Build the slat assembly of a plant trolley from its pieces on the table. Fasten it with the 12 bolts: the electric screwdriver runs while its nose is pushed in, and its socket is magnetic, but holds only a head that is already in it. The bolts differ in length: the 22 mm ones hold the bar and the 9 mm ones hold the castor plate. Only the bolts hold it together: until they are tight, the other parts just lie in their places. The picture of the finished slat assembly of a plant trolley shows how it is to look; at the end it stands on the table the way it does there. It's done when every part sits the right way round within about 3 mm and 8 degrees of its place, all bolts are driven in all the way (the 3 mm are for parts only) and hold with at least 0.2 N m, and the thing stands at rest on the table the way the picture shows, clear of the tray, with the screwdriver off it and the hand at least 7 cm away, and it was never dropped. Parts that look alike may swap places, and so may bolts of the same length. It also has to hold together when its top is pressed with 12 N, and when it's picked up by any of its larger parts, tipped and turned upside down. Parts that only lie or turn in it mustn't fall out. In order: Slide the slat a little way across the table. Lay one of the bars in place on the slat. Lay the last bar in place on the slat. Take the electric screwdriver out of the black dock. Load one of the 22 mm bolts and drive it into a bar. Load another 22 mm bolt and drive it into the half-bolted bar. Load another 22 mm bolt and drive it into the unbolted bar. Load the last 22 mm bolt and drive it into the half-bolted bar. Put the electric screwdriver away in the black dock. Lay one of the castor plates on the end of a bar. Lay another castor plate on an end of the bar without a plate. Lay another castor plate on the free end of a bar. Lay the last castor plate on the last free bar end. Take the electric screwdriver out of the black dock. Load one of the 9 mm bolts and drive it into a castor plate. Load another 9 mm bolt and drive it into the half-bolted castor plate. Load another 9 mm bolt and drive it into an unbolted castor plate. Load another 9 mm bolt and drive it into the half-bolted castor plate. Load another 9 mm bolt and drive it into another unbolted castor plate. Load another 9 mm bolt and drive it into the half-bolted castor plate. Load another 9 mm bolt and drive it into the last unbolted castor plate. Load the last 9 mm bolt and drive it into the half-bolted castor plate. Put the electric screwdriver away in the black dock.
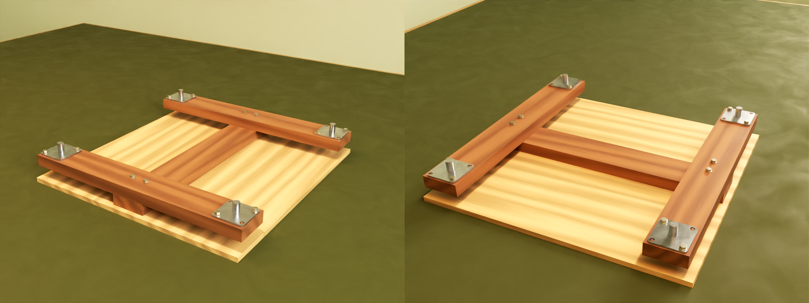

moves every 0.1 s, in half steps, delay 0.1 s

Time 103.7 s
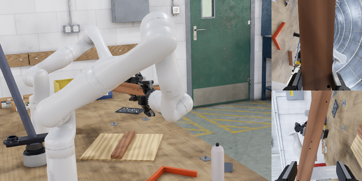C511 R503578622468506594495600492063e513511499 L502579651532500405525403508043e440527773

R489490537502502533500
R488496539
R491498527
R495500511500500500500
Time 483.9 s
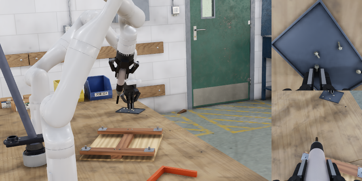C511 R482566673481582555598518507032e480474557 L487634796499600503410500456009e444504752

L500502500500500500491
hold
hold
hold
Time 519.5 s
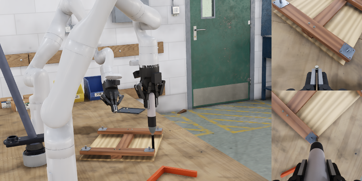C511 R510584609500600501583500556032e477471545 L469614709516577438411483457002e418484749

hold
hold
hold
hold
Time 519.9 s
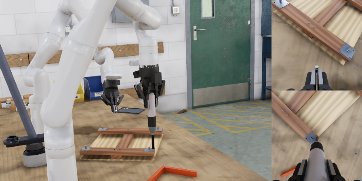C511 R510584609500600501583500556032e477471545 L469614709516577438411483457002e418484749

hold
hold
hold
hold
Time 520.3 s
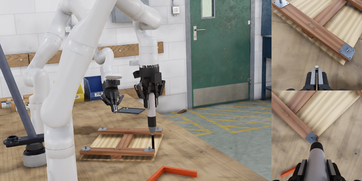C511 R510584609500600501583500556032e477471545 L469614709516577438411483457002e418484749

hold
hold
R498506499
R500500500
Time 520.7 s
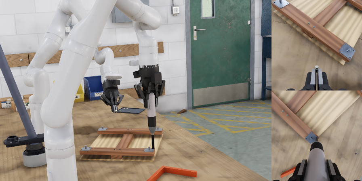C511 R510584609500600501583500556032e477471545 L469614709516577438411483457002e418484749

R502496501499498502500
R500498500500492500500
R500498500500490500500
R500494500500492500500
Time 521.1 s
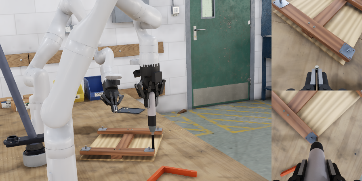C511 R510583609500600501581500559032e477471545 L469614709516577438411483457002e418484749

hold
R500490500
R500486500
R500484500
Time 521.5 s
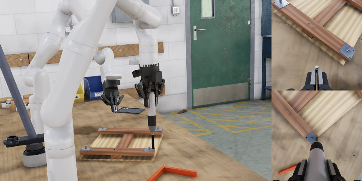C511 R511582609500600501579500561032e477471544 L469614709516577438411483457002e418484749

R499480502
R497464507502502501500
R490458524506506502500
R476466553513514505500
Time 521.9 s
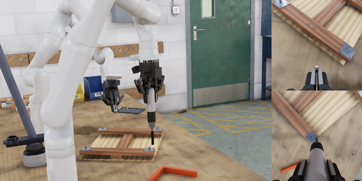C511 R510576611499600502580499560032e474470544 L469614709516577438411483457002e418484749

R464476576518520508500
R461482585520524510500e507504509
R462486586521524511500
R462488588521524513500
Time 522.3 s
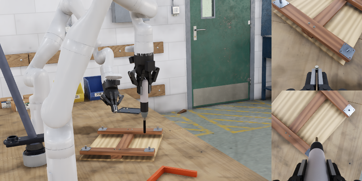C511 R504572624495599513587498549032e475470545 L469614709516577438411483457002e418484749

R460488587521524513500
R461488585521524513500
R462486586522524515500
R462486588521522517500
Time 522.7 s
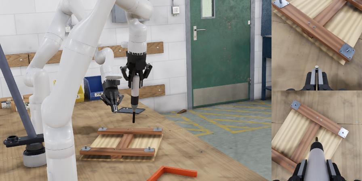C511 R494570645489594531595501530032e477472550 L469614709516577438411483457002e418484749

R462488588521522517500
R462488588521522517500
R462490586519522517500
R465496581517518518500
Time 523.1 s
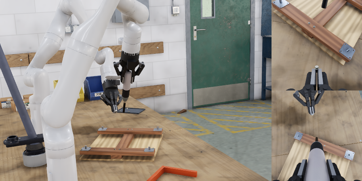C511 R487568662484588545598509517032e479473554 L469614709516577438411483457002e418484749

R470508568514514514500
R483520547
R488526530504502502500
R495524517
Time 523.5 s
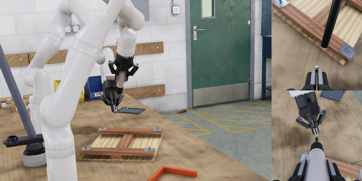C511 R481569676481582554598518508032e482476561 L469614709516577438411483457002e418484749

R497518512
R497510507
R498504504
hold
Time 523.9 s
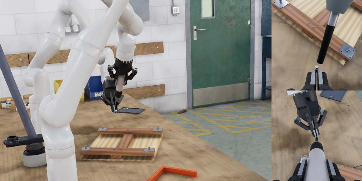C511 R480574679481582554598518508032e483478565 L469614709516577438411483457002e418484749

R500500500502500501500
hold
hold
L500498500
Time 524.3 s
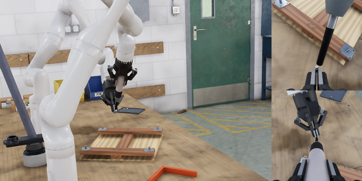C511 R479574679481582555598518508032e484478565 L469614709516577438411483457002e418484749

hold
hold
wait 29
L501496498
L502492496
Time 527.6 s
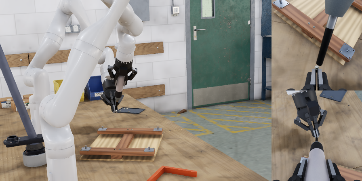C511 R480574679481582555598518508032e484478565 L469614709516577438411483457002e418484749

L502492496
L502494496
L499496497
L499496497
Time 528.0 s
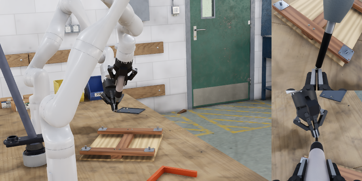C511 R480574680481582555598518508032e484478565 L469612708516577438412483457002e418483748

L496498498499502497500
R500498500499504502500 L496498498500504496500
R500500500498514510500 L498500499501506492500
R503500499496526516500 L499498497505508487500
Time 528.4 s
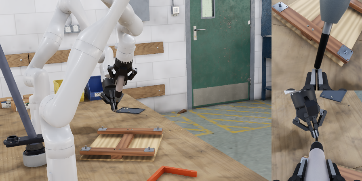C511 R479574679481581555598520505032e484478565 L469612708516577438410485458002e416483748

R502498501493534521500 L501498498506510485500
R499498502491538522500 L503498499503512486500
R499500502492536520500 L504498500503510488500
R500500500495530517500 L504498500502508490500
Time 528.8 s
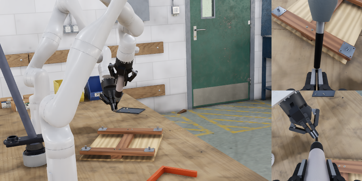C511 R480574679481581555591535480032e480476566 L469612708519577439406496465002e414483749

R500500500496526516500
R499500502494524515500
R499500502494522515500
R500502500497518512500
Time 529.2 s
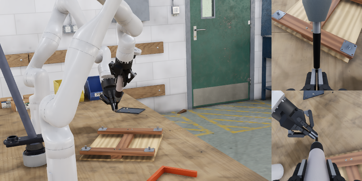C511 R480574679481581555581544461032e478475567 L470612708521577440406500467002e413483750

R500500500500502500500 L500498500
R500498500501488492500
R500500500503488493500
hold
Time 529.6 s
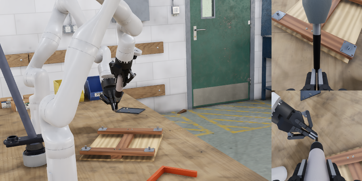C511 R480574679481582555581544462032e478475566 L470611708521577440406500467002e413482749

hold
hold
hold
hold
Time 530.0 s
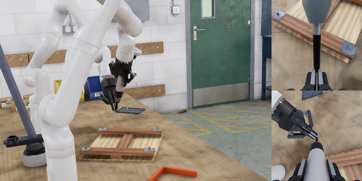C511 R480574679481581555582544463032e478475566 L470611708521577440406500467002e413482749

hold
hold
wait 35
L500500500500500500514
L500500500500500500506
